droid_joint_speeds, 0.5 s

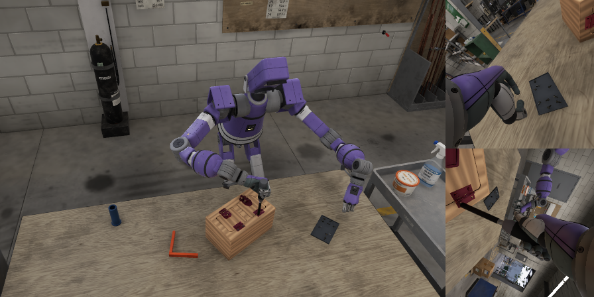R joints 90 54 -57 97 107 -35 -114, 636 -127 303, 90 28 -34, -33 94 -7, 0, tips 65 96 78, 21 30 72, 6 27 61, -11 24 59. L joints 76 38 -26 69 66 -74 -34, 629 286 131, 0 1 -100, -77 64 0, 7, tips 17 -31 107, 18 -62 108, 7 -43 74, -10 -40 66. Torso joints 416. Base. Camera 1488 -604 1386, -73 22 -64, 27 96 3

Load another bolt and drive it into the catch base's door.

[-0.01, 0.03, 0.01, 0.04, -0.01, 0.01, 0.02, 1.00, 0.000, 0.000, 0.000, 0.000, 0.000, 0.000, 0.000, 0.000, 0.000, 0.000, 0.000, 0.000, 0.00, 0.00, 0.00, 0.00, 0.00, 0.00, 0.00, 0.92, 0.000, 0.000, 0.000, 0.000, 0.000, 0.000, 0.000, 0.000, 0.000, 0.000, 0.000, 0.000, 0.000, 0.000, 0.000, 0.000]
